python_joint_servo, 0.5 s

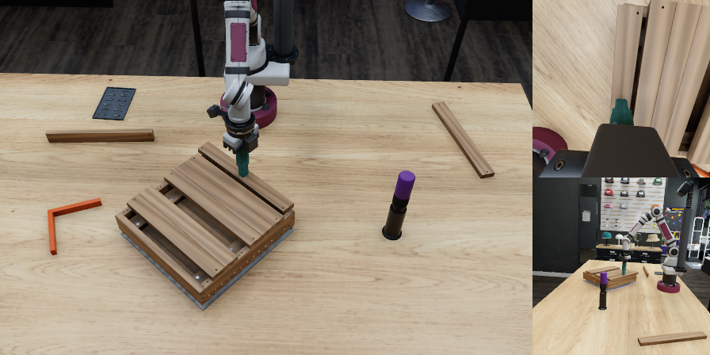R joints -2 23 120 -10 42 -59, 342 13 105, 2 1 -100, 76 -65 1, 0. Camera 1241 123 1080, -67 -4 -74, -5 100 -1
arm.servo_j([-0.031, 0.409, 2.088, -0.174, 0.735, -1.025])
arm.gripper.move(0.000)

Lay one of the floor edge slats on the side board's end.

arm.servo_j([-0.032, 0.390, 2.083, -0.178, 0.765, -1.034])
